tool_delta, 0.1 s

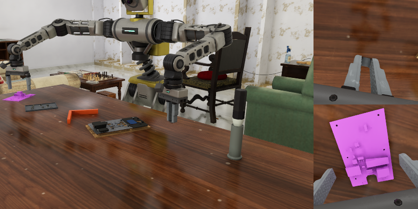R -759 378 1599, 0 100 -1, -98 1 22, 110. L 63 358 1048, 0 100 0, -63 0 78, 16. Base. Camera 1194, 0 28 96, 100 -2 0

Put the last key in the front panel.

R500500500 L522547497500500505494 B500500500
